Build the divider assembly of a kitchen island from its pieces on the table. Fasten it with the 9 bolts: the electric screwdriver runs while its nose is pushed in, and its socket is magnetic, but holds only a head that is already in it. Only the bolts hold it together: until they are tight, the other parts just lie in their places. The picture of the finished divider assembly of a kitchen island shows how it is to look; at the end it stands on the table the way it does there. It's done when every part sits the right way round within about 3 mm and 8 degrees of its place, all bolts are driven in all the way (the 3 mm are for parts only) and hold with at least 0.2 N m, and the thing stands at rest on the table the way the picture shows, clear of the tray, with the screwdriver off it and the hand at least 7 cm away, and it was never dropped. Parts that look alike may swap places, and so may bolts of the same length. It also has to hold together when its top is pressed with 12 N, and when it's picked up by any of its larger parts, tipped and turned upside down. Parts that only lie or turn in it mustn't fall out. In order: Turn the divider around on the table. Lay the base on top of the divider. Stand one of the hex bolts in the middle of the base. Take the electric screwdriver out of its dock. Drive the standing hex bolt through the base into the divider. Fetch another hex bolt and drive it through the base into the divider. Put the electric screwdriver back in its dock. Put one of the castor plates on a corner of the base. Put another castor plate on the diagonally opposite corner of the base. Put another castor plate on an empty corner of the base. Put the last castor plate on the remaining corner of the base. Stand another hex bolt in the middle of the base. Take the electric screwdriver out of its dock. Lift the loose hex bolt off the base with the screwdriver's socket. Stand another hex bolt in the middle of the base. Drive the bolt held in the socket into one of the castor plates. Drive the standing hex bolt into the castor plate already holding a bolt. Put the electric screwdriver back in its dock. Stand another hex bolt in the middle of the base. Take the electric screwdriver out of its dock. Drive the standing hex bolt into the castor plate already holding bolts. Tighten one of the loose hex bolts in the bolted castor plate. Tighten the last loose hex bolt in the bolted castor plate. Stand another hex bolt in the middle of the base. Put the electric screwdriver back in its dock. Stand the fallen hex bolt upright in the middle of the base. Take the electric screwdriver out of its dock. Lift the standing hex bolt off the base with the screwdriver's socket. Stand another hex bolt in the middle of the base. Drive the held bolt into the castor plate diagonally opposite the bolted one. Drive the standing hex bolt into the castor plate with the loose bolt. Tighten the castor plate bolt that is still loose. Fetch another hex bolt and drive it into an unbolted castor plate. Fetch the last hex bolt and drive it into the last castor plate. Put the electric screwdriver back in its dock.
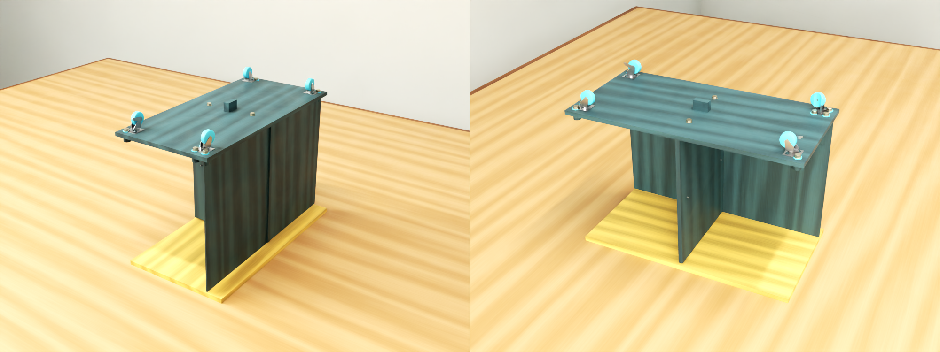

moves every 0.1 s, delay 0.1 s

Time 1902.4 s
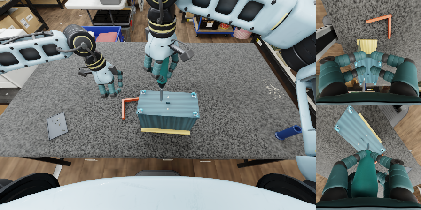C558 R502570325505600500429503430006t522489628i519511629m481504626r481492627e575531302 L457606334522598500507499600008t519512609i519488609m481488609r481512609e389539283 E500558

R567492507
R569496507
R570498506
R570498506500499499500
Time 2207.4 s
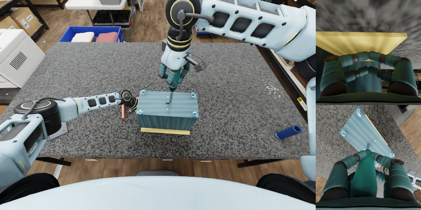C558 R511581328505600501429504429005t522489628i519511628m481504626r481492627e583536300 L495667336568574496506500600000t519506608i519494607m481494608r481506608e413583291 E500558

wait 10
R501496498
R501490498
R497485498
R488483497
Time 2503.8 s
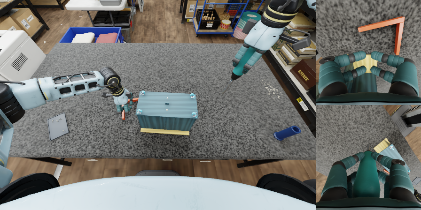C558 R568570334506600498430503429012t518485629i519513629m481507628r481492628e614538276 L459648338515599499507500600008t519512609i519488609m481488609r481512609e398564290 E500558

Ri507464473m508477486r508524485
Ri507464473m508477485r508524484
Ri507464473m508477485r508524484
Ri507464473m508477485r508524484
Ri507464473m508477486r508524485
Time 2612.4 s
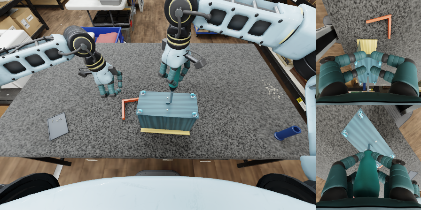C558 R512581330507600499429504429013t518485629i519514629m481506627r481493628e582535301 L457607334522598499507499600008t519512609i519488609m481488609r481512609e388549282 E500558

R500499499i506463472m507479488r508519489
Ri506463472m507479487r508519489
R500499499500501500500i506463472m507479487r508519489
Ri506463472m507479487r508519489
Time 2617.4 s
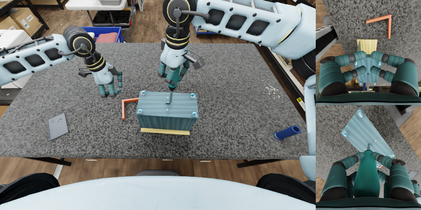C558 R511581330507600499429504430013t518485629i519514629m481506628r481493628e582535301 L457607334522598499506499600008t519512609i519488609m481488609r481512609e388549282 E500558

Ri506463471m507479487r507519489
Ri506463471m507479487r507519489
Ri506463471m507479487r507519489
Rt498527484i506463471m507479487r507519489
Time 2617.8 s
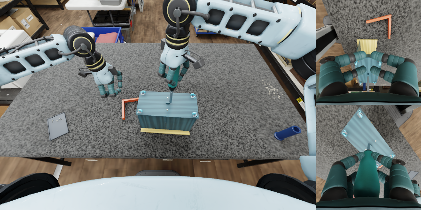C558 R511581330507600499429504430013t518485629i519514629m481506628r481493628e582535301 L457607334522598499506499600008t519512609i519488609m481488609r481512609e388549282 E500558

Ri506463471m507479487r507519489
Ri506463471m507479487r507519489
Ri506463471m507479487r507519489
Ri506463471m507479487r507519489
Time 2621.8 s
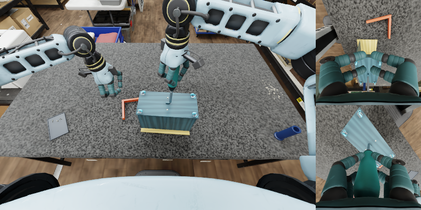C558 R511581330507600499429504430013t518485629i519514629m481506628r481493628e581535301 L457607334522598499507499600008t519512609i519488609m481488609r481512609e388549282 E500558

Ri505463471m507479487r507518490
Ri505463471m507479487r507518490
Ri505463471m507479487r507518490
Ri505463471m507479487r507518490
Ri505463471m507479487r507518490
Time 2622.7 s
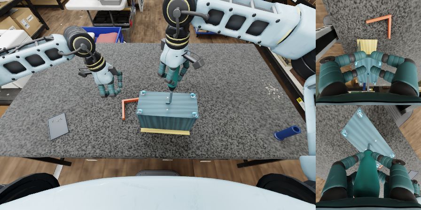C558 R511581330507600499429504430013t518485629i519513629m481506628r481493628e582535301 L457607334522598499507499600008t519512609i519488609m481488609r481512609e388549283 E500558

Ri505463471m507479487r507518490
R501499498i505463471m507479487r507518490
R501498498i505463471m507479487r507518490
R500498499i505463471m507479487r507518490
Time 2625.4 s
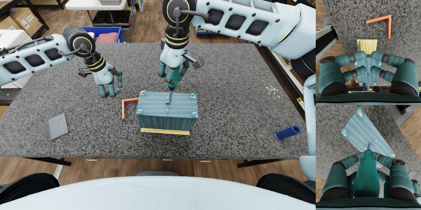C558 R511581330507600499429504430013t518485629i519513629m481506628r481493628e581535301 L457607334522598499506499600008t519512609i519488609m481488609r481512609e388549282 E500558

Ri505463471m507479487r507518490
Ri505463471m507479487r507518490
Rt499527484i505463471m507479487r507518490
Ri505463471m506479487r507518490
Ri505463471m507479487r507518490
Ri505463471m507480487r507519490
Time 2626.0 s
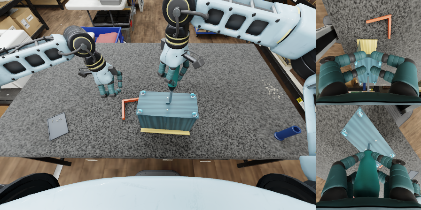C558 R511581330507600499429504430012t519485629i519514629m481506628r481493628e581535301 L457607334522598499506499600008t519512609i519488609m481488609r481512609e388549282 E500558

Ri505463471m507480487r507519490
Ri505463471m507480487r507519489
Ri505463471m507480487r507519489
R501498498i505463471m507480487r507519489
Ri505463471m507480487r507519489
Ri505463471m507480487r507519489
Ri505463471m507480487r507519489
Ri505463471m507480487r507519489
Ri505463471m507480487r507519489
Ri505463471m507480487r507519489
Ri505463471m507480487r507519489
Ri505463471m507480487r507519489
Ri505463471m507480487r507519489
Ri505463471m507480487r507519489
Ri505463471m507480487r507519489
Ri505463471m507480487r507519489
Ri505463471m507480488r507519490
Ri505463471m507480488r507519490
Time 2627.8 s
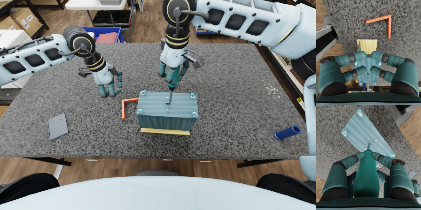C558 R511581330507600499429504430012t519485629i519514629m481506628r481493628e582535301 L457607334522598499506499600008t519512609i519488609m481488609r481512609e388549282 E500558

Ri505463471m507480487r507519489
Ri505463471m507480487r507519489
R500499499i505463471m507480487r507519489
Ri505463471m507480487r507519489
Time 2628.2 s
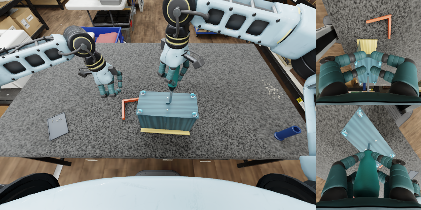C558 R511581330507600499429504430012t519485629i519514629m481506628r481493628e582535301 L457607334522598499506499600008t519512609i519488609m481488609r481512609e388549282 E500558

R500500498i505463471m507480487r507519489
R501500498i505463471m507480487r507519489
Ri505463471m507480488r507519489
Ri505463471m507480488r507519489
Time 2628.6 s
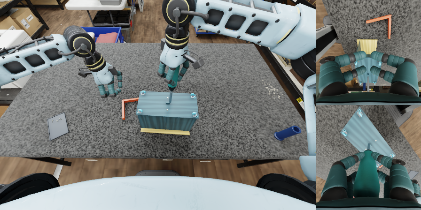C558 R511581330507600499429504430012t519485629i519514629m481506628r481493628e581535301 L457607334522598499506499600008t519512609i519488609m481488609r481512609e388549282 E500558

Ri505463471m507480488r507519489
Ri505463471m507480488r507519489
Ri506463471m507480488r507519489
Ri506463471m507480488r507519489
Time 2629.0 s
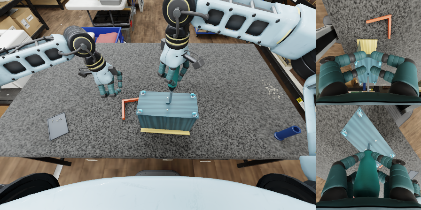C558 R511581330507600499429504430012t519485629i519514629m481506628r481493628e582535301 L457607334522598499506499600008t519512609i519488609m481488609r481512609e388549283 E500558

Ri506463471m507480488r507519489
Ri506463471m507480488r507519489
Rt498527485i506463471m507480488r507519489
Ri506463471m507480488r507519489
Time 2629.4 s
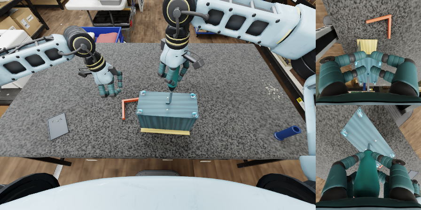C558 R511581330507600499429504430012t519485629i519514629m481506628r481493628e582535301 L457607334522598499507499600008t519512609i519488609m481488609r481512609e388549283 E500558

Ri506463471m507480488r507519489
Ri506463471m507480488r507519489
Ri506463471m507480488r507519489
Ri506463471m507480488r507519489
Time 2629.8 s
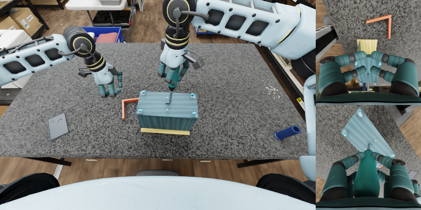C558 R511581330507600499429504430012t519485629i519514629m481506628r481493628e582535301 L457607334522598499506499600008t519512609i519488609m481488609r481512609e388549283 E500558

Ri506463471m507480488r507519489
R500500499i506463471m507480488r507519489
R500501499i506463471m507480488r507519489
R499501499i506463471m507480488r508519489
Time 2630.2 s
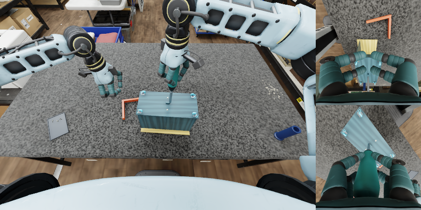C558 R511581330507600499429504430012t519485629i519514629m481506628r481493628e582535301 L457607334522598499507499600008t519512609i519488609m481488609r481512609e388549283 E500558

Ri506463471m507480488r508519489
Ri506463471m507480488r508519489
R500501499i506463471m507480488r508519489
R500502499i506463471m507480488r508519489
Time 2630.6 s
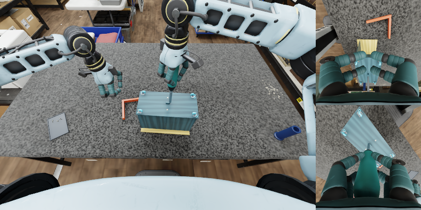C558 R511581331507600499429504430012t519485629i519514629m481506628r481493628e581535302 L457607334522598499506499600008t519512609i519488609m481488609r481512609e388549283 E500558

R500503499i506463471m507480488r508519489
R500504499i506463471m507480488r508519489
R500505499i506463471m507480488r508519489
R501505499i506463471m507480488r508519489
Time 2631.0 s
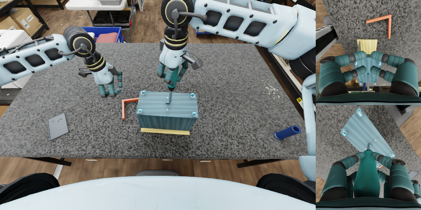C558 R510582331507600499429504430012t519485629i519514629m481506628r481493628e581536302 L457607334522598499506499600008t519512609i519488609m481488609r481512609e388549283 E500558

R501505499i506463471m507480488r508519489
Ri506463472m507480488r508519489
Ri506463472m507480488r508519489
Ri506463472m507480487r508520488
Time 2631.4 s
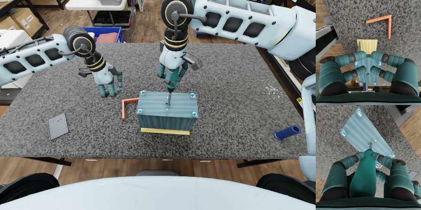C558 R511583331507600498429504430012t519485629i519513628m481506628r481493628e581536302 L457607334522598499506499600008t519512609i519488609m481488609r481512609e388549283 E500558

Ri506463472m507480487r508520488
Ri506463472m507480487r508520488
Ri506463472m507480487r508520488
Ri506463472m507480487r508520488
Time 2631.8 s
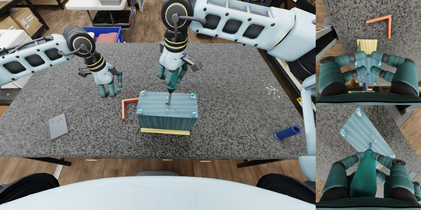C558 R511584330507600498429503430012t519485629i519513628m481506628r481493628e581537302 L457607334522598499507499600008t519512609i519488609m481488609r481512609e388549282 E500558

Ri506463472m507480487r508520488
Ri506463472m507480487r508520488
Ri506463472m507480487r508520488
Ri506463472m508480487r508520488
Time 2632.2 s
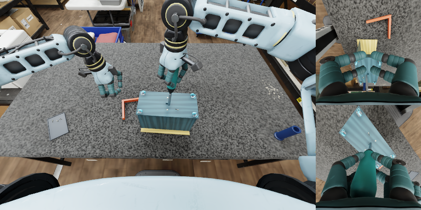C558 R511584330507600498429503430012t519485629i519513628m481506628r481493628e581536302 L457607334522598499506499600008t519512609i519488609m481488609r481512609e388549282 E500558

Ri506463472m508480487r508520488
Ri506463472m508480487r508520488
Ri506463472m508480487r508520488
Ri506463473m508480488r508520488
Ri506463473m508480488r508520488
Ri506463473m508480488r508520488
R503497503i506463473m508480488r508520488
R505495506i506463473m508480488r508520488
R505493506i506463473m508480487r508520488
R504493504i506463473m508480487r508520488
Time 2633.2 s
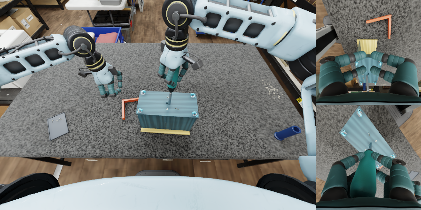C558 R511583332507600498429503430012t519485629i519513628m481506628r481493628e581536302 L457607334522598499506499600008t519512609i519488609m481488609r481512609e388549283 E500558

Ri506463473m508480487r508520488
Ri506463473m508480487r508520487
Ri506464473m508480487r508520487
Ri506464473m508480487r508520487
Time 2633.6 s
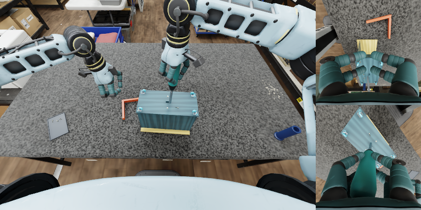C558 R512582332507600498429503430012t519485629i519513628m481506628r481493628e581536301 L457607334522598499507499600008t519512609i519488609m481488609r481512609e388549282 E500558

Ri506464473m508480487r508520487
Ri506463473m508480487r508520488
Ri506463473m508480487r508520488
Ri506463473m508480487r508520488
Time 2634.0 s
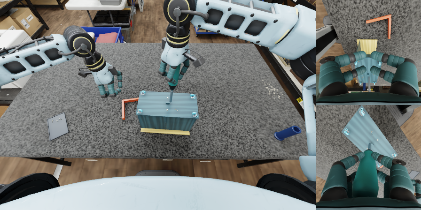C558 R512582333507600499429504430012t519485629i519514628m481506628r481493628e581536301 L457607334522598499507499600008t519512609i519488609m481488609r481512609e388549282 E500558

Ri506463473m508480487r508520488
Ri506463473m508480487r508520488
Ri506463473m508480487r508520488
Ri506463473m508480487r508520487
Ri506463473m508480487r508520487
Ri506463473m508480487r508520487
R500496499i506463473m508480487r508520487
R501490499i506463473m508480487r508520487
R504484500i506463473m508480487r508520487
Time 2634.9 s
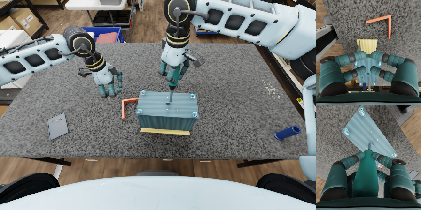C558 R512582333507600499429504430012t519485629i519514628m481506628r481493628e581536301 L457607334522598499506499600008t519512609i519488609m481488609r481512609e388549282 E500558

R513481500502499500500i506463473m508480487r508520487
R521481502503499500500i506463473m508480487r508520487
R526484502504499501500i506463473m508480487r508520487
R524488503i506463473m508480487r508520487
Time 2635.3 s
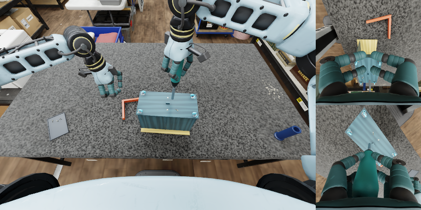C558 R515577333507600500429505429012t519485629i519514628m481506628r481493628e584534300 L457607334522598499507499600008t519512609i519488609m481488609r481512609e388549282 E500558

R516492502502500500500i506463473m508480487r508520487
Ri506463473m508480487r508520487
Ri506463474m508480488r508520488
Ri507463474m508480488r508520488
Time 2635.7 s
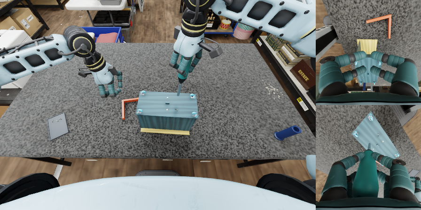C558 R520574334506600503429506429012t519485629i519514628m481506628r481493628e588533298 L456607334522598499506499600008t519512609i519488609m481488609r481512609e388549282 E500558

Ri507463473m508480487r508520487
Ri507463473m508480487r508520487
Ri507463473m508480487r508520487
Ri507463473m508480487r508520487
Ri507463473m508480487r508520487
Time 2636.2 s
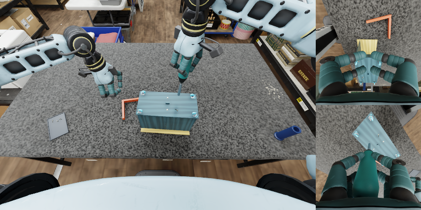C558 R520574334506600503429507429012t519485629i519514628m481506628r481493628e588533298 L457607334522598499506499600008t519512609i519488609m481488609r481512609e388549282 E500558

Ri507463473m508480487r508520487
Ri507463473m508480487r508520487
Ri507463473m508480487r508520487
Ri507463473m508480487r508520487
Ri507463473m508480487r508520487
Ri507463473m508480487r508520487
Ri507463473m508480487r508520487
Ri507463473m508480487r508520487
Ri507463473m508480487r508520487
Ri507463473m508480487r508520487
Ri507463473m508480487r508520487
Ri507463473m508480487r508520487
Ri507463473m508480487r508520487
Ri507463473m508480487r508520487
Ri507463473m508480487r508520487
Ri507463473m508480487r508520487
Ri507463473m508480487r508520487
Ri507463473m508480487r508520487
Ri507463473m508480487r509520487
Ri507463473m508480487r509520487
Ri507463473m508480487r509520487
Ri507463473m508480487r509520487
Ri507463473m508480487r509520487
Ri507463473m508480487r509520487
Ri507463473m508480487r509520487
Ri507463474m508480487r509520488
Ri507463474m508480487r509520488
Ri507463474m508480487r509520488
Ri507463473m508480487r509520487
Ri507463474m508480487r509520487
Ri507463474m508480487r509520487
Ri507463474m508480487r509520488
Ri507463474m509480487r509520488
Ri507463474m509480487r509520487
Ri507463474m509480487r509521487
Ri507463474m509480487r509521487
Ri507463474m509480487r509520487
Ri507463474m509479487r509520487
Ri507463474m509480487r509521487
Ri507463474m509480487r509521487
Ri507463474m509480487r509521487
Ri507463474m509479487r509521487
Ri507463474m509479487r509521487
Ri507463474m509479487r509521487
Ri507464474m509479487r509521487
Ri507464474m509479487r509521487
Ri507464474m509479487r509521487
Ri507464474m509479487r509521487
Ri507464474m509479487r509521487
Ri507464474m509479487r509521487
Ri507464474m509479487r509521487
Ri507464474m509479487r509521487
Ri507464474m509479487r509521487
Ri507464474m509479487r509521487
Ri507464474m509479487r509521487
Ri507464474m509479487r509521487
Ri507464474m509479487r509521487
Ri507464474m509479487r509521487
Ri507464474m509479487r509521487
Ri507464474m509479487r509521487
Ri507464474m509479487r509521487
Ri507464474m509479487r509521487
Ri507464474m509479487r509521487
Ri507464474m509479487r509521487
R506495498i507464474m509479487r509521487
R515490498i507464474m509479487r509521487
R530485498i507464474m509479487r509521487
R544484498i507464474m509479487r509521487
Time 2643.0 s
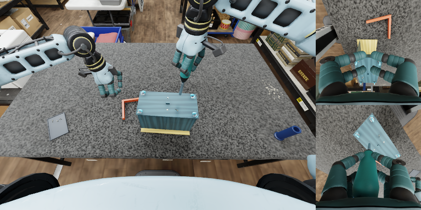C558 R523573334506600503429507429012t519485629i519514628m481506628r481493628e589533297 L457607334522598499507499600008t519512609i519488609m481488609r481512609e388549282 E500558

R555487498i507464474m509479487r509521487
R562491497i507464474m509479487r509521487
R566495497499500500500i507464474m509479487r509521487
R567498497i507464474m509479487r509521487
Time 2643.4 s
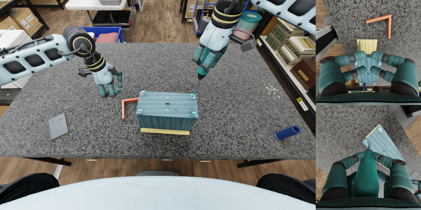C558 R540569334506600503429506429012t519485629i519514628m481506628r481493628e600534291 L457607334522598499507499600008t519512609i519488609m481488609r481512609e388549282 E500558

R566500496i507464474m509479487r509521487e533507467
R563500496i507464475m509479487r509521487
R556500496i507464475m509479487r509521487
R544500498499500499500i507464475m509479487r509521487
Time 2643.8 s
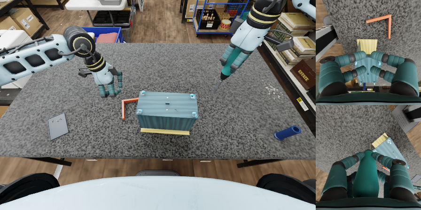C558 R560570334505600503429506429012t519485629i519514628m481506628r481493628e611537280 L456607334522598499506499600008t519512609i519488609m481488609r481512609e388549282 E500558

R530500499i507464475m509479487r509521487
Ri507464475m509479487r509521487
Ri507464475m509479487r509521487
Ri507464475m509479487r509521487
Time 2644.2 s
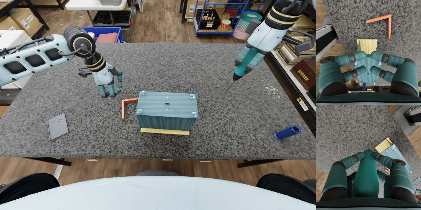C558 R570570334506600502429505429012t519485629i519514628m481506628r481493628e615538274 L456607334522598499506499600008t519512609i519488609m481488609r481512609e388549283 E500558

R500498498i507464475m509479487r509521487
Ri507464475m509479487r509521487
Ri507464475m509479487r509521487
Ri507464475m509479487r509521487
Ri507464475m509479487r509521487
Ri507464475m509479487r509521487
Ri507464475m509479487r509521487
Ri507464475m509479487r509521487 L504498498
Rt498526485i507464475m509479487r509521487 L514494498
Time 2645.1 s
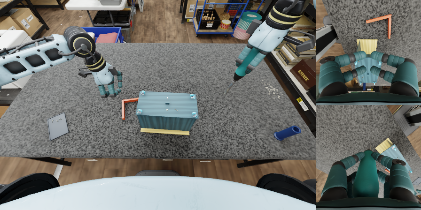C558 R570570334506600502429506429012t519485629i519514628m481506628r481493628e615538274 L456607334522598499506499600008t519512609i519488609m481488609r481512609e388549282 E500558

Ri507464475m509479487r509521487 L527489497
Ri507464475m509479487r509521487 L542484497
Ri507464475m509479487r509521487 L553481495
Ri507464475m509479487r509521487 L559481494
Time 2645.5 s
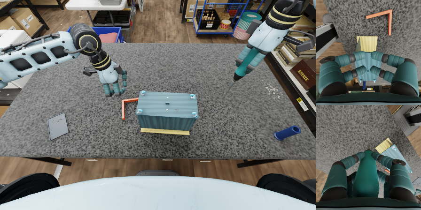C558 R570570334506600502429506429012t519485629i519514628m481506628r481493628e616538274 L463605334522598499506499600008t519512609i519488609m481488609r481512609e391548286 E500558

Ri507464475m509479487r509521487 L561483492
Ri507464475m509479487r509521487 L561489492500500500500e544491529
Ri507464475m509479487r509521487e500499500 L561496493500500502500
Ri507464475m509479487r509521487 L560505494501500505500e556494526
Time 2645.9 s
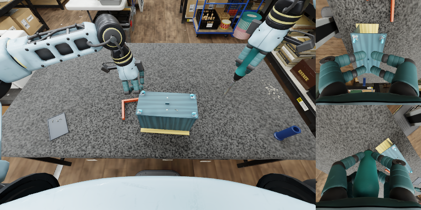C558 R570570334506600502429506429012t519485629i519514628m481506628r481493628e615538274 L482600332521598499507500600008t519512609i519488609m481488609r481512609e403546296 E500558

Ri507464475m509479487r509521487 L560514494501500507500
Ri507464475m509479487r509521487 L560521495502500509500
Ri507464475m509479487r509521487 L560526495502500510500
Ri507464475m509479486r509521487 L559530495502500510500
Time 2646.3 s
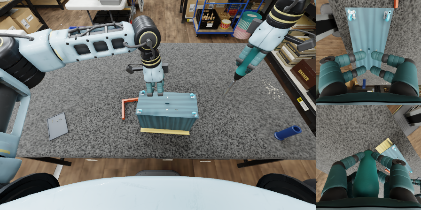C558 R570569334506600502429505429012t519485629i519514628m481506628r481493628e615538274 L501602331514599499507500600008t519512609i519488609m481488609r481512609e422544304 E500558

Ri507464475m509479486r509521487 L553530494502500509500
Ri507464475m509479486r509521487 L543525495502500507500
Ri507464475m509479486r509521487 L530518495
Ri507464475m509479486r509521487 L517511497501500502500
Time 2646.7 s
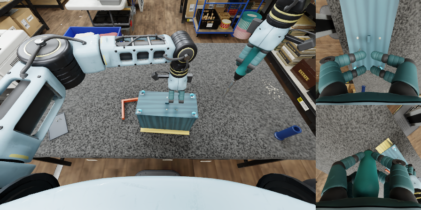C558 R570569334506600502429505429012t519485629i519514628m481506628r481493628e615538274 L518611329503600500507500600008t519512609i519488609m481488609r481512609e444546306 E500558

Ri507464475m509479486r509521487
Ri508464475m509479486r509521487
Ri508464475m509479486r509521487
Ri508464475m509479486r509521487
